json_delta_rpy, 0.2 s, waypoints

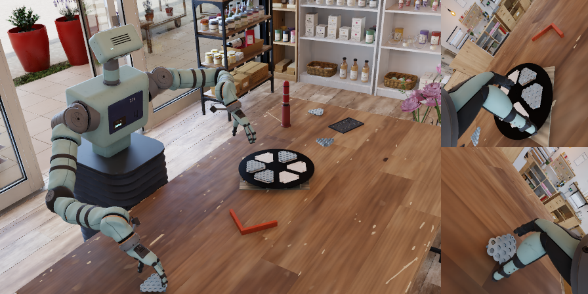R 633 -437 35, 1 0 -100, 100 5 1, 81, tips 13 -11 103, 18 86 105, 3 89 106. L 503 259 147, 0 1 -100, -99 17 0, 81, tips 13 11 103, 18 -89 104, 3 -89 105. Base. Camera 1438 -1087 1007, -54 69 -48, 81 59 -7

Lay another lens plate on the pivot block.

{"right": {"position": {"x": 1.0, "y": -1.6, "z": -1.1}, "rotation": {"roll": -0.2, "pitch": -0.5, "yaw": -0.2}, "thumb": {"thumb_x": 0.0, "thumb_y": 0.2, "thumb_z": -0.2}, "index": {"index_x": -0.6, "index_y": 4.0, "index_z": -1.4}, "middle": {"middle_x": 0.0, "middle_y": 0.2, "middle_z": 0.0}}, "left": {"position": {"x": -0.3, "y": 0.2, "z": 0.1}, "thumb": {"thumb_x": 0.0, "thumb_y": -0.7, "thumb_z": 0.1}, "middle": {"middle_x": 0.1, "middle_y": 0.1, "middle_z": -0.1}}}
